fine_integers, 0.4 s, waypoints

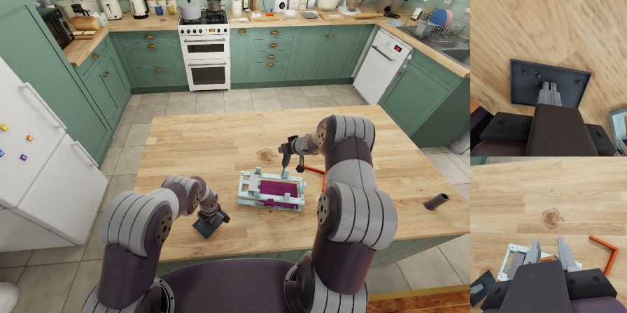R 610 -285 263, 63 12 -77, 20 -98 1, 35. L 415 76 16, 5 5 -100, 67 -74 0, 2. Base. Camera 19 -7 934, 64 -6 -76, -9 -100 0
61000,-28506,26300,-28854,-2868,-10389,3544,41472,7600,1630,-29013,-11197,-1019,176,0,0,0

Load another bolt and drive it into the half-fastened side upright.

60928,-28539,25823,-28849,-2849,-10335,2566,41470,7588,1632,-29018,-11201,-1027,0,-2,16,0
